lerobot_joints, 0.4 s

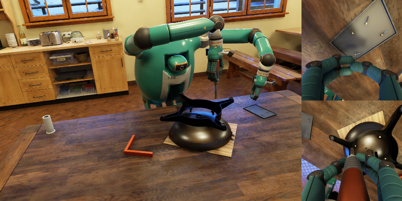R joints 117 40 -74 86 104 -91 140, 488 3 278, 1 7 -100, 39 -92 -6, 18, tips 0 -19 146, 12 16 146, -12 17 146. L joints 66 83 -61 105 -83 73 -9, 429 331 61, -9 -18 -98, 72 -69 6, 0, tips 0 6 128, 12 -5 130, -12 -5 129. Torso joints 443. Base. Camera 1248 -639 614, -85 34 -41, 41 91 -8
{"right_j1.pos": 116.9, "right_j2.pos": 40.2, "right_j3.pos": -73.5, "right_j4.pos": 86.5, "right_j5.pos": 104.3, "right_j6.pos": -91.3, "right_j7.pos": 140.0, "right_grip.pos": 15, "right_thumb_x.pos": 0.0, "right_thumb_y.pos": -18.8, "right_thumb_z.pos": 145.7, "right_index_x.pos": 11.5, "right_index_y.pos": 16.1, "right_index_z.pos": 146.2, "right_middle_x.pos": -11.5, "right_middle_y.pos": 17.1, "right_middle_z.pos": 146.3, "left_j1.pos": 65.9, "left_j2.pos": 83.3, "left_j3.pos": -61.2, "left_j4.pos": 104.7, "left_j5.pos": -82.7, "left_j6.pos": 72.6, "left_j7.pos": -9.3, "left_grip.pos": 0, "left_thumb_x.pos": 0.0, "left_thumb_y.pos": 5.6, "left_thumb_z.pos": 128.2, "left_index_x.pos": 11.5, "left_index_y.pos": -4.7, "left_index_z.pos": 129.6, "left_middle_x.pos": -11.5, "left_middle_y.pos": -5.0, "left_middle_z.pos": 129.2, "t1.pos": 443.3, "forward.pos": 0.0, "left.pos": 0.0, "turn_left.pos": 0.0}

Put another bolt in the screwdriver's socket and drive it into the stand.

{"right_j1.pos": 110.6, "right_j2.pos": 46.6, "right_j3.pos": -66.7, "right_j4.pos": 95.2, "right_j5.pos": 106.0, "right_j6.pos": -79.8, "right_j7.pos": 140.5, "right_grip.pos": 2, "right_thumb_x.pos": 0.0, "right_thumb_y.pos": 1.2, "right_thumb_z.pos": 136.7, "right_index_x.pos": 11.5, "right_index_y.pos": 3.1, "right_index_z.pos": 141.2, "right_middle_x.pos": -11.5, "right_middle_y.pos": -1.8, "right_middle_z.pos": 138.4, "left_j1.pos": 62.3, "left_j2.pos": 84.9, "left_j3.pos": -54.9, "left_j4.pos": 105.4, "left_j5.pos": -72.3, "left_j6.pos": 68.3, "left_j7.pos": -42.3, "left_grip.pos": 0, "left_thumb_x.pos": 0.0, "left_thumb_y.pos": 5.7, "left_thumb_z.pos": 128.1, "left_index_x.pos": 11.5, "left_index_y.pos": -4.1, "left_index_z.pos": 128.6, "left_middle_x.pos": -11.5, "left_middle_y.pos": -4.5, "left_middle_z.pos": 128.6, "t1.pos": 443.4, "forward.pos": -0.1, "left.pos": 0.0, "turn_left.pos": 0.0}
